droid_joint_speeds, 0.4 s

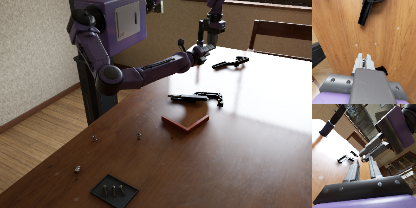R joints 55 30 103 102 -32 -8 35, 493 135 151, 26 97 0, 48 -13 87, 30. L joints 132 36 48 103 -35 -85 149, 495 167 162, 0 0 -100, 96 -26 0, 13. Torso joints 655. Camera 874 -1033 600, -43 73 -53, 87 50 -1

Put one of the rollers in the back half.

[0.00, 0.00, 0.00, 0.00, 0.00, 0.00, 0.00, 1.00, 0.00, 0.00, 0.00, 0.00, 0.00, 0.00, 0.00, 1.00, 0.000]
